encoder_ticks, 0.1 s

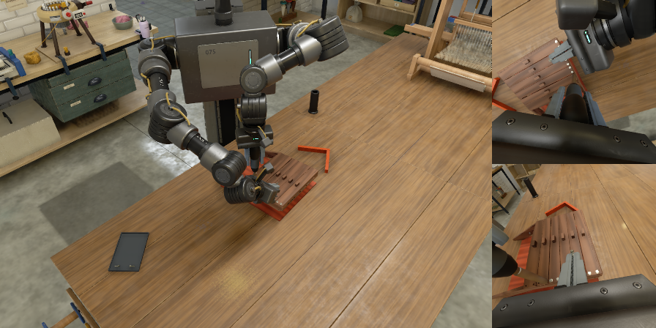R joints 86 0 -111 54 -44 60 -147, 520 84 121, -53 62 -57, 77 64 -1, 2. L joints 115 2 -112 102 -65 21 9, 474 26 212, 0 0 -100, 0 -100 0, 35. Torso joints 695. Base. Camera 1377 -139 1008, -74 11 -66, 17 98 -3
3022,2043,789,2657,1545,2727,377,2,3362,2076,779,3207,1307,2284,2152,35,695,0,0,2048

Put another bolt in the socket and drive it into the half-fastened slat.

3000,2030,782,2642,1559,2717,375,0,3357,2076,777,3206,1309,2282,2151,25,695,0,0,2048
